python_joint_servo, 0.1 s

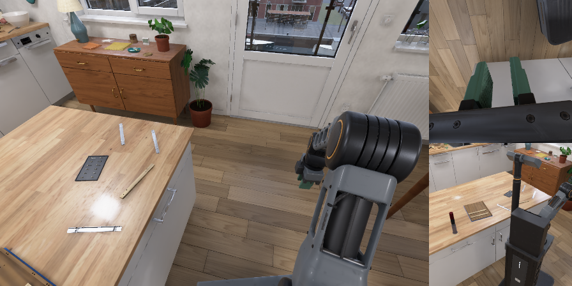R joints 26 32 104 0 43 75, 468 -203 111, 0 0 -100, -98 20 0, 26. Torso joints 469. Base. Camera 23 161 743, 73 -5 -68, -7 -100 0
arm.servo_j([0.461, 0.564, 1.820, -0.001, 0.754, 1.314])
arm.gripper.move(0.026)
torso.move(0.469)
base.move(0.000, 0.000, 0.000)

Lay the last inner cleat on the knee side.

arm.servo_j([0.441, 0.564, 1.821, -0.002, 0.753, 1.317])
base.move(0.024, 0.001, 0.106)
